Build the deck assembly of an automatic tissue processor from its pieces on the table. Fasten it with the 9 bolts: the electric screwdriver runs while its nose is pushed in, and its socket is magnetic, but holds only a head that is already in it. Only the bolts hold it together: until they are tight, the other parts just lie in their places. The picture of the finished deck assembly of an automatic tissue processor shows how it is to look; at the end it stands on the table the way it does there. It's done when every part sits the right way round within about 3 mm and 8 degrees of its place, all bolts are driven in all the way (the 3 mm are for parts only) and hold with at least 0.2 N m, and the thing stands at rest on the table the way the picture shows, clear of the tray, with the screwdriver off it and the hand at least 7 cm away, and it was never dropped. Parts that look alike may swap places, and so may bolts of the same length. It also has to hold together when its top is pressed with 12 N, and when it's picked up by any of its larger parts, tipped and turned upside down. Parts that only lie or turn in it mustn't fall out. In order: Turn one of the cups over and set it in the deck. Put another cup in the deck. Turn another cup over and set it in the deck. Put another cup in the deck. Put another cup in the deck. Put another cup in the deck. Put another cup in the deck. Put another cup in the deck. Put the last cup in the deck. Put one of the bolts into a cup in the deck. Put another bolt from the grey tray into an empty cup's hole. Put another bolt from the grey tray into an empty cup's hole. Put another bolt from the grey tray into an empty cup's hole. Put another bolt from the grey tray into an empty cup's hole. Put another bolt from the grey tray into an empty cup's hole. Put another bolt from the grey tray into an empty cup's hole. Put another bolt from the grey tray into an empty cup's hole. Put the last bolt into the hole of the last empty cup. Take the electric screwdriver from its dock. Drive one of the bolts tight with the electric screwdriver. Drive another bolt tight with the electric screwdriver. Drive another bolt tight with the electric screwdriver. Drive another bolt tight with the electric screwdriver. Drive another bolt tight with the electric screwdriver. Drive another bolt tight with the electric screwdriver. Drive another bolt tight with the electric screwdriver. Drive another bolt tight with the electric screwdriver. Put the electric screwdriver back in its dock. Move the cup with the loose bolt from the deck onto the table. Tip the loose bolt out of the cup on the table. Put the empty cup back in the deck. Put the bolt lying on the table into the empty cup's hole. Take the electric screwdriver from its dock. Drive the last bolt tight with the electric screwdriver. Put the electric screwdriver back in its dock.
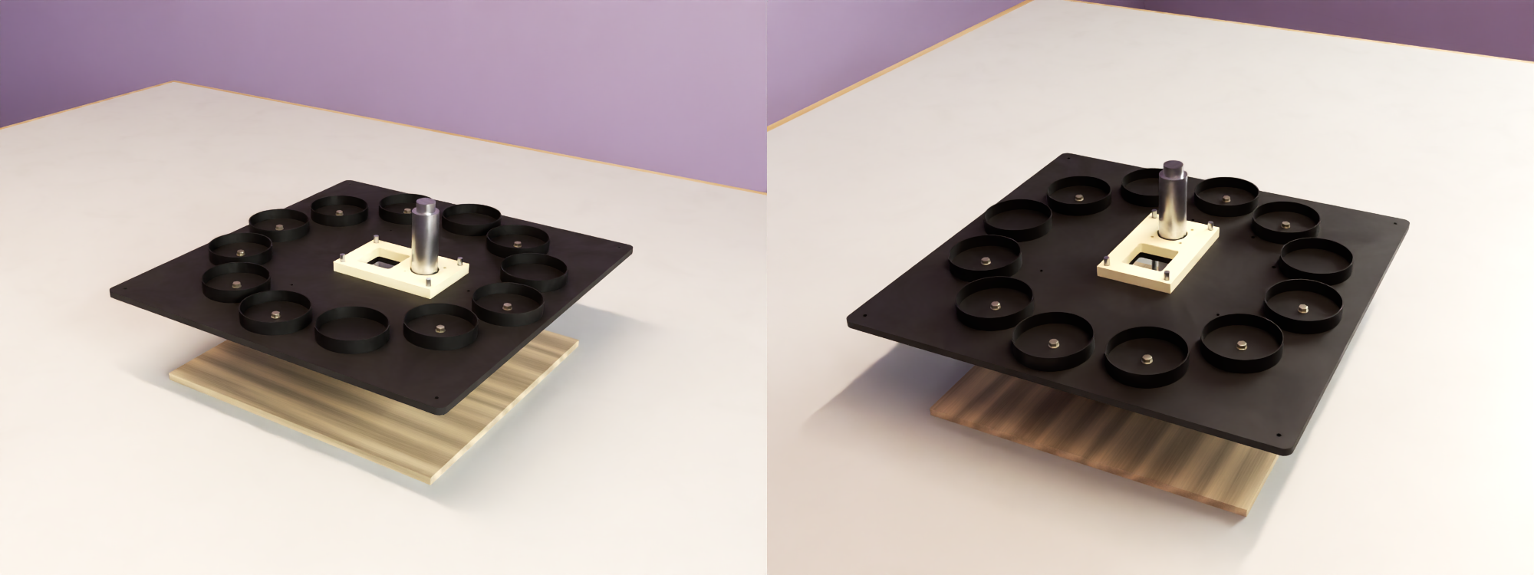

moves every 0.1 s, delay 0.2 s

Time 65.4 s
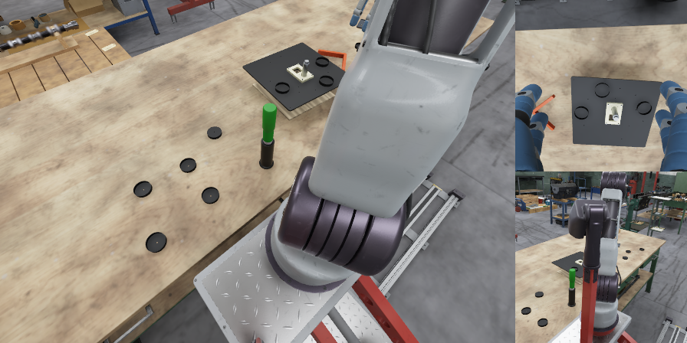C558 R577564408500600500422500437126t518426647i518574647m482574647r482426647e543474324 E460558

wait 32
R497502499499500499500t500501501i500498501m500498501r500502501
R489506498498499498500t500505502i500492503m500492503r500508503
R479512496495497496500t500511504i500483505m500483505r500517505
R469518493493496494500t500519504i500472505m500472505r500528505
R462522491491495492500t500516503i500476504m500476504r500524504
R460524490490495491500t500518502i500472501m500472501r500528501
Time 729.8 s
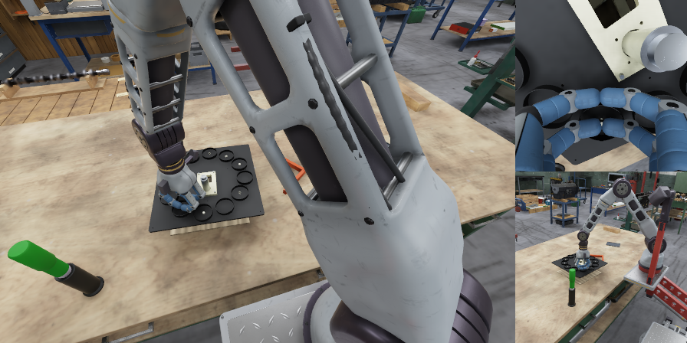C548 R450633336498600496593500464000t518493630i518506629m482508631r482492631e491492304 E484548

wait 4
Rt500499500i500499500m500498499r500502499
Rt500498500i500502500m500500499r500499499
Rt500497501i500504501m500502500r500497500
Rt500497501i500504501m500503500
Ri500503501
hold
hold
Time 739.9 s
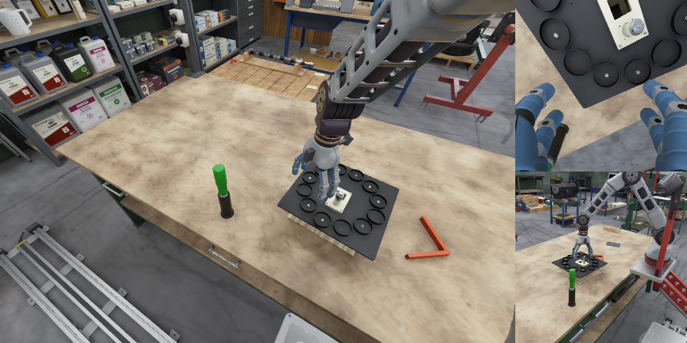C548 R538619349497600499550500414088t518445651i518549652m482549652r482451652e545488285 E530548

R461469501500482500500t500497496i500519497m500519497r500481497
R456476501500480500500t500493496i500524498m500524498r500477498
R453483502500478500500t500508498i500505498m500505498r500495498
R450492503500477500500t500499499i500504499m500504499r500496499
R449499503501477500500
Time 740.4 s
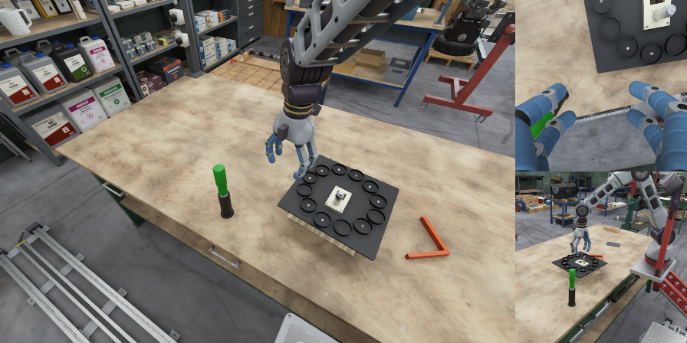C548 R519602350499600499575500434068t518456648i518540648m482540648r482460648e537483277 E530548

R448503503501477500500i500503500m500503500r500497500
R448504503501477500500t500502500i500498500m500499500r500501500
R448506502500477500500i500496500m500496500r500504500
R450508501500477500500t500512499i500482498m500482498r500518498
R459507501501482501500t500523496i500468493m500467493r500533493
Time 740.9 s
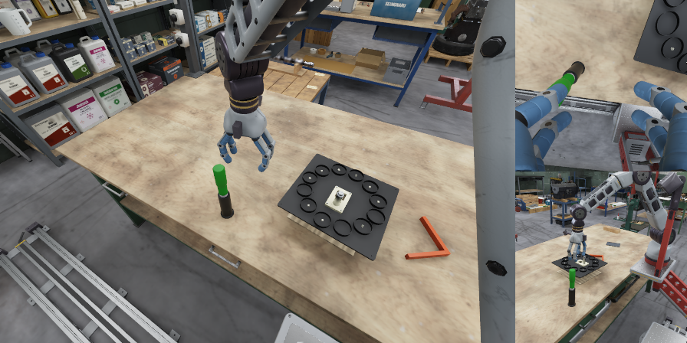C548 R491601351500600500596500471073t518456647i518544647m482544647r482456647e524488279 E530548

R472504500501487501500t500535489i500453482m500453482r500547482
R486502500t500495501i500509502m500509502r500491502
R495501500500498500500t500483504i500524506
R500500500
hold
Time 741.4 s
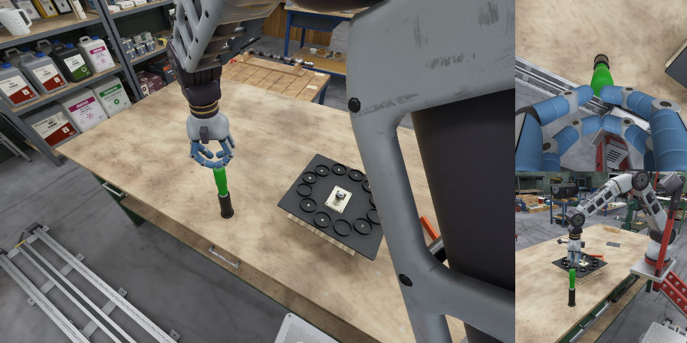C548 R473603352500600500600500500006t518484641i518506638m482507638r482493638e515493282 E530548

Rm500505500r500495500
hold
hold
R500501501
R502508503
R503517505
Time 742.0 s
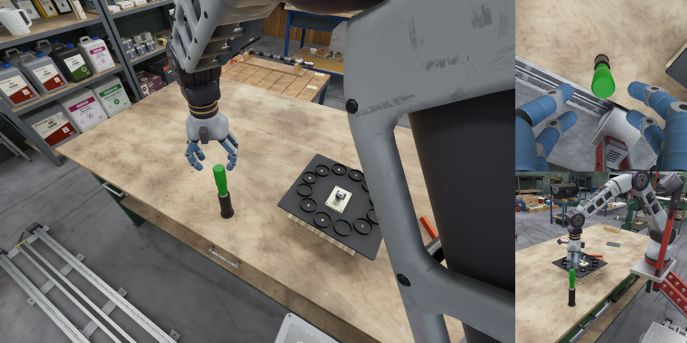C548 R473603352500600500600500500059t518462647i518538647m482538647r482462647e515493282 E530548

R503525505
R501528503t500501500i500499500m500499500r500501500
R500528501
R500526500t500502500i500498500m500498500r500502500
R500521500t500505500i500495500m500495500r500505500
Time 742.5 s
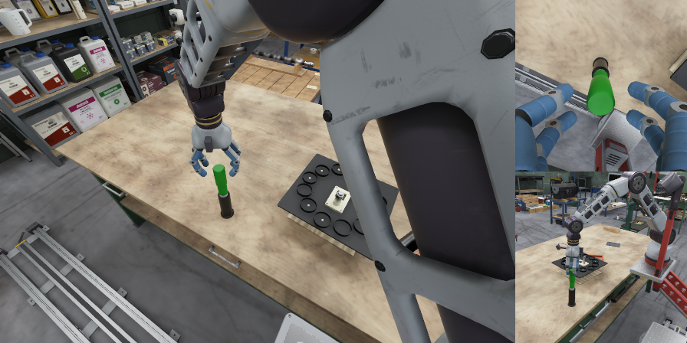C548 R474613354500600500600500500059t518462647i518538647m482538647r482462647e513497286 E530548

R501516499t500508498i500489498m500489498r500511498
R500511499t500519495i500473493m500473493r500527493
R500507500t500523493i500468489m500468489r500532489
Rt500526491i500465485m500465485r500535485
Rt500492504i500510505m500510505r500490505
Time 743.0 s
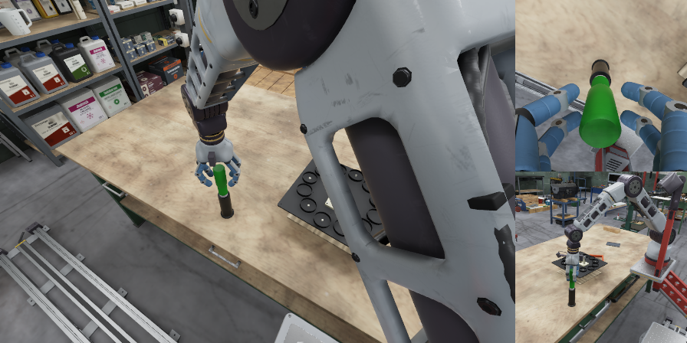C548 R474623353500600500600500500037t518472645i518526645m482526645r482474645e511502290 E530548

Rt500495503i500504504m500507505r500495504
Rt500502500i500495500m500498501r500504500
Rt500519493i500474489m500475489r500525489
Rt500529486i500461476m500461476r500539476
R500499500t500527486i500462476r500535477
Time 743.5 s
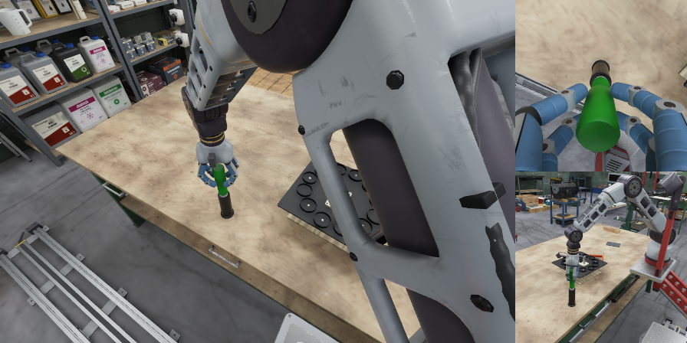C548 R474624354500600500600500500021t518479645i518517645m482516644r482484644e511502290 E530548

Rt500528485i500461475m500468478r500535477
Rm500468478
Ri500460474r500535477
hold
hold
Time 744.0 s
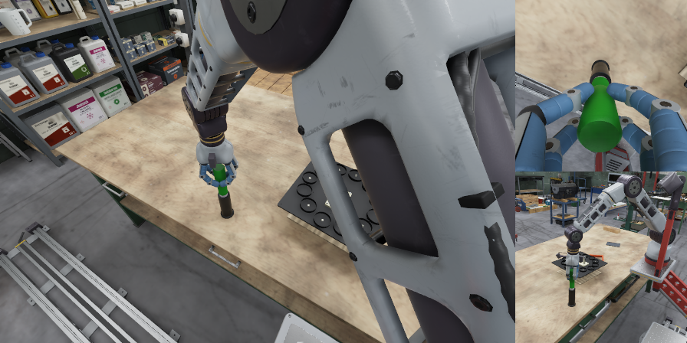C548 R474624353501600500600499500012t520486644i518514644m482506642r482491643e511502290 E530548

hold
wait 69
R500498500
R500492500
R500484500
R500475500t498526486
